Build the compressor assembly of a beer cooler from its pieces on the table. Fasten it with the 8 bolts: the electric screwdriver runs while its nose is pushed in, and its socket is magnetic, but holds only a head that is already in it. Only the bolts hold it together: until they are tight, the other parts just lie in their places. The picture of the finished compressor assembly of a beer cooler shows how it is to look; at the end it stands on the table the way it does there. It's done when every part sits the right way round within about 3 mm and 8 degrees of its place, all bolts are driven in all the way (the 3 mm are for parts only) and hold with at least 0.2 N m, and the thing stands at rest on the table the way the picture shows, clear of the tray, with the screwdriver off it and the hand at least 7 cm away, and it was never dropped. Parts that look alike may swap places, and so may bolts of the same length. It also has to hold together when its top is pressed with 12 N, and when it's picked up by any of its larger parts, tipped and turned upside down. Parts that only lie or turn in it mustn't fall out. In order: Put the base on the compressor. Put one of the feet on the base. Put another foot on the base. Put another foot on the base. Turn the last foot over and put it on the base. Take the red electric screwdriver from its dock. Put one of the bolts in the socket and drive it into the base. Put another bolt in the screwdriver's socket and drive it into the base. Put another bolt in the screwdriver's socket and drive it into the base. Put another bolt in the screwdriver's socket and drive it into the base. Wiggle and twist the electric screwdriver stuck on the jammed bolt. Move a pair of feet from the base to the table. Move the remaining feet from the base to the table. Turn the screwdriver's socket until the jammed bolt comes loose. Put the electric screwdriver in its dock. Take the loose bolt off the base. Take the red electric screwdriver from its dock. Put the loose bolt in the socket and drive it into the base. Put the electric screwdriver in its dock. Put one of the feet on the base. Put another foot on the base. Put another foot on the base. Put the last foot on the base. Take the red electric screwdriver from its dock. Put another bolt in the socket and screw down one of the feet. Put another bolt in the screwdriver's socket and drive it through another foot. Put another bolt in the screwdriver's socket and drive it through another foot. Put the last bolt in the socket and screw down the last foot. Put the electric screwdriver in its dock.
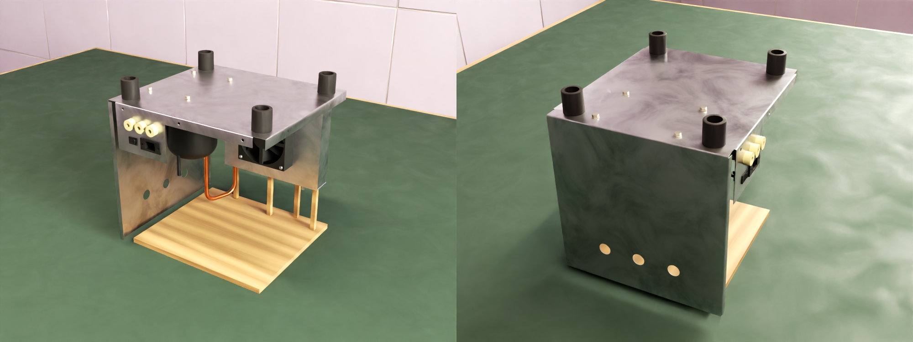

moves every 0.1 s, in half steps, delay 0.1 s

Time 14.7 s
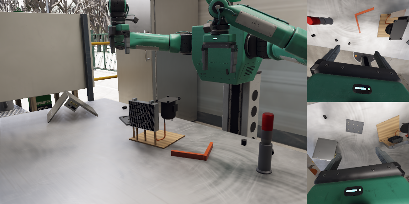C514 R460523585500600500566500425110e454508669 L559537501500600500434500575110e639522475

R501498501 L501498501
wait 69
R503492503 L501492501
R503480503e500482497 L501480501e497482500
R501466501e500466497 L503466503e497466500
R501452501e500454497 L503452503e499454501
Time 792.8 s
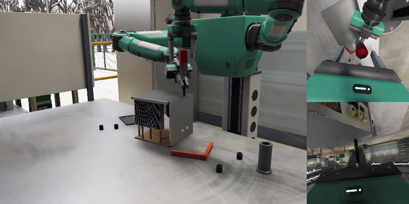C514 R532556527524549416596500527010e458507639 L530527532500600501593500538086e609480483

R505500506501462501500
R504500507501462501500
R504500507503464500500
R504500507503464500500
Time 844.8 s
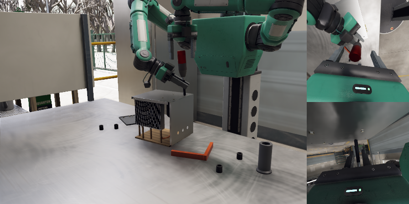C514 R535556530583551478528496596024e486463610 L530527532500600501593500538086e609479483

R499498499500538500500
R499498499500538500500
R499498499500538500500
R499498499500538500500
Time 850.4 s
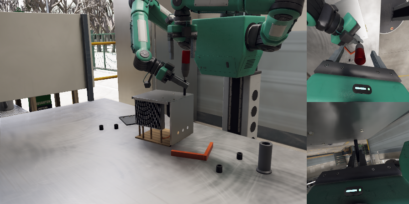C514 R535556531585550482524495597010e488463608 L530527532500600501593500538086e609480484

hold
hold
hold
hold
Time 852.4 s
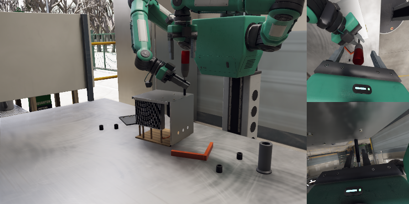C514 R535556530581551471536496593025e486462612 L530527532500600501593500538086e609480483

R499498499497536503500
R497498497499536501500
R497498497499536501500e470510535
R499500499499536501500
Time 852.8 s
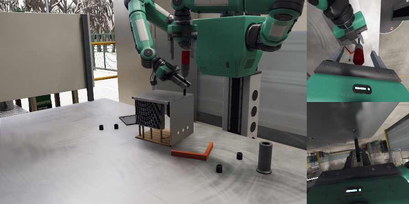C514 R535556529570551450560498580025e479461620 L530527532500600501593500538086e609480483

R500498500496536501500
R500498500496536501500
R500500500499536501500
R500500500500534503500
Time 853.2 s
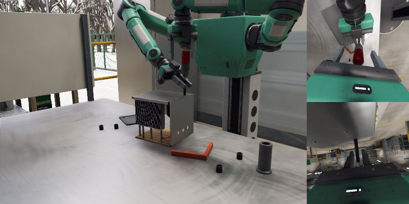C514 R535556528553551432579499561025e465478633 L530527532500600501593500538086e609480483

R497500503500534503500
R493500501499536501500
R492498500497538503500
R496498498497538503500
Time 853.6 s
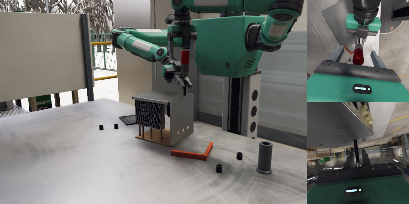C514 R533556528533551421592501539025e457512642 L529527532500600501593500538086e609480483

R499498499497536503500
R499498499497536503500
R499498499496532501500
R500498500497520500500
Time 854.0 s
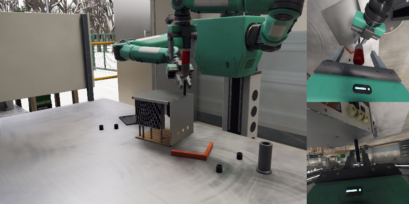C514 R533556528510550414599503513025e459525638 L530527532500600501593500538086e609480484

hold
hold
R501500501500498500475
hold
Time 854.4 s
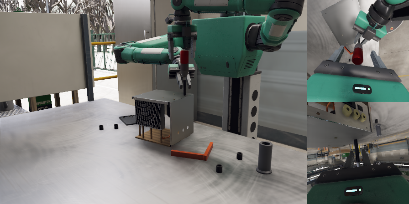C514 R533556528508550414599503511025e460526638 L530527532500600501593500538086e609480484

hold
hold
hold
R501498501
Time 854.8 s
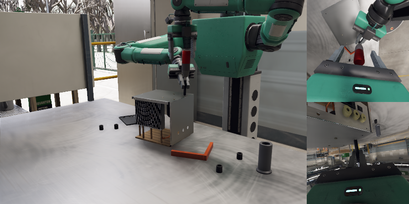C514 R533556528509550414599502511010e460526638 L530527532500600501593500538086e609480484

hold
R503498500500490503500
R504498502501474501500
R504498502500464500500
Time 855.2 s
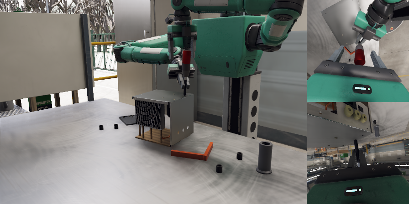C514 R533556528516550415598502520010e459523640 L529527532500600501593500538086e609480484

R505498503499462501500
R505498503499462501500
R507498502499464501500e499398493
R507500502500464503500 Le497502500
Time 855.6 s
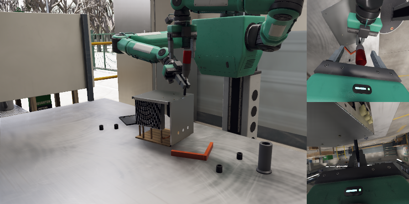C514 R534556528539550423589502546010e457507642 L529527532500600501593500538086e609479483

R510500502500466503500
R508498500499466501500
R506496500499466501500e588334418
R504496502500466503500e576398432
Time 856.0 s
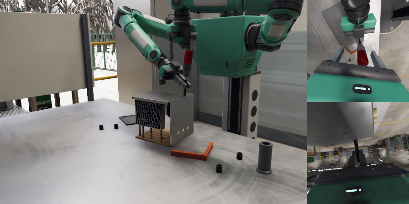C514 R535556529558549435574502568010e469471629 L529527532500600501593500538086e609480483

R503498503500462503500
R501498504497462503500
R503498503497464503500
R503498503499464501500
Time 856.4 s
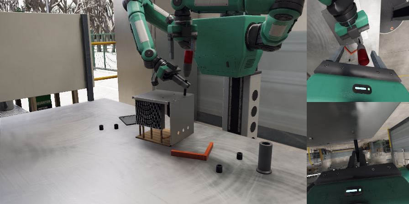C514 R535556530574550454552502585010e481461618 L530527532500600501593500538086e609480483

R504498504499464501500
R504498504497464500500
R504498504497464500500
R504498504497470500500
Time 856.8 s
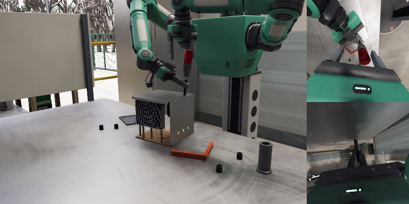C514 R536556531583550476527502596010e486462610 L530527532500600501593500538086e609480483

hold
hold
hold
hold
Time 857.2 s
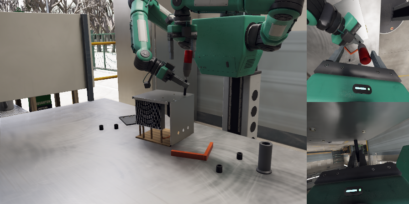C514 R536556531584550481521502598010e487463609 L530527532500600501593500538086e609479483

hold
hold
hold
hold
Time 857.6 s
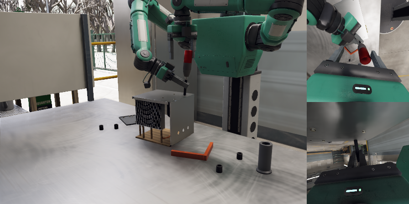C514 R536556531584550481521502598010e487463609 L530527532500600501593500538086e609479483

hold
hold
hold
hold
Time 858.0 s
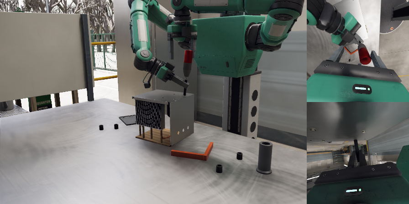C514 R535556531584551481521502598010e487463609 L530527532500600501593500538086e609480483

hold
hold
hold
hold
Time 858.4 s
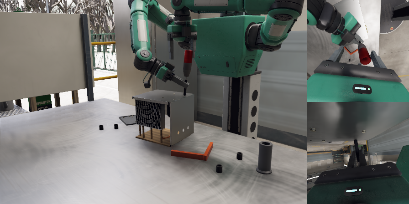C514 R535556531584551481521502598010e487463609 L530527532500600501593500538086e609480483

hold
hold
hold
hold
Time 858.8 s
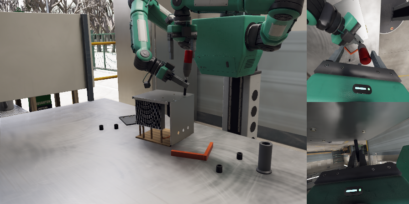C514 R535556531584551481521502598010e487463609 L530527532500600501593500538086e609480483

R506500500499500499515
R506500500499500499514
hold
R501498501
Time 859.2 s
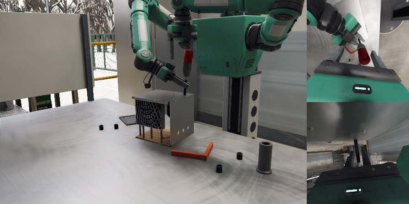C514 R536556531584550481520502598024e487463609 L530527532500600501593500538086e609480483

hold
R499498501499514501500
R500498500499528501500
R500496500497534500500
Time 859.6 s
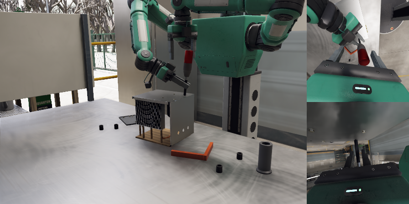C514 R536556530582550472530503595024e485462612 L530527532500600501593500538086e609480483

R499496499497536500500e478494533
R497498497497536503500
R499498496498536504500
R499498499499536501500
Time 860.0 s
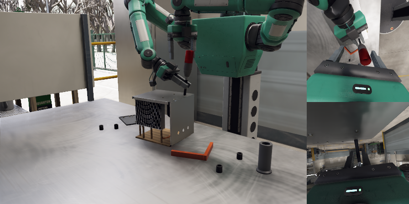C514 R536556529571551451554505584024e480461620 L530527532500600501593500538086e609480483

R497498500499536501500
R499500499499536501500
R501500499499534501500
R500500500499534501500
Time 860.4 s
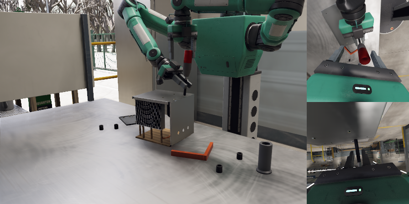C514 R536556528555551434574506566024e467475631 L530527532500600501593500538086e609480483

R497498500499536501500e431686564
R493500501497536503500
R493498498497536503500
R497498497497536503500
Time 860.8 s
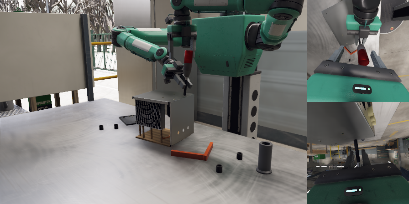C514 R534556528535551421589508545024e457510642 L529527532500600501593500538086e609479483

R500498497497536503500
R499498499497538500500
R497498500497536500500
R500498500499522501500
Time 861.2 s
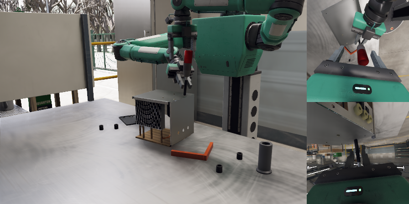C514 R533556528512550414598509519024e459525639 L530527532500600501593500538086e609479483

hold
R501498501499502501500
hold
hold
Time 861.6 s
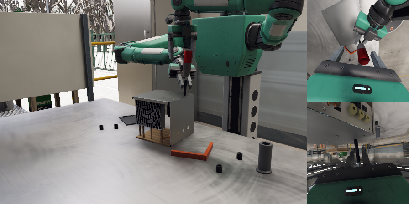C514 R533556528508549413598510515024e460527637 L530527532500600501593500538086e609479483

R501498501500500500476
hold
hold
hold
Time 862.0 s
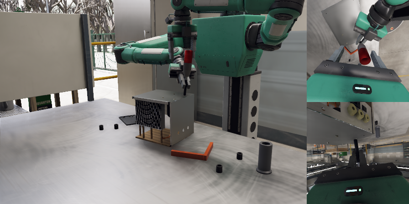C514 R533556528508549413598510515010e460527637 L530527532500600501593500538086e609479483

hold
hold
R501498501500498500500
R503500503500486500500
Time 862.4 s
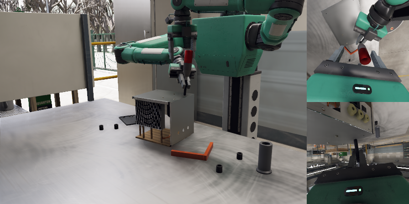C514 R533556528509550414598509516010e460526638 L530527532500600501593500538086e609479483

R505500503499472501500
R505500503500464500500
R505500506500462500500
R505500506500462503500
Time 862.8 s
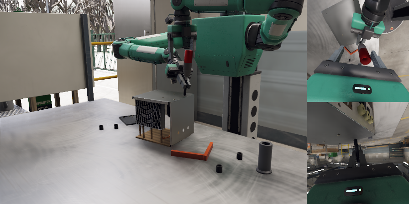C514 R534556528530549418591509539010e457516642 L529527532500600501593500538086e609479483

R505500506500464503500
R507502505500464500500e517354468
R507500505500462500500
R505500503500464503500e574318426
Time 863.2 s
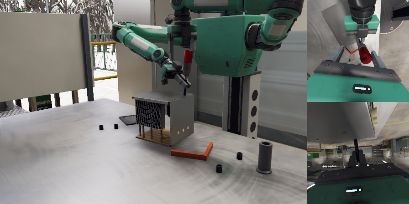C514 R535556529552548430577509563010e461486636 L529527532500600501593500538086e609479483

R504498504500466503500
R501500504500464503500
R501500504500464503500
R501500504500464503500
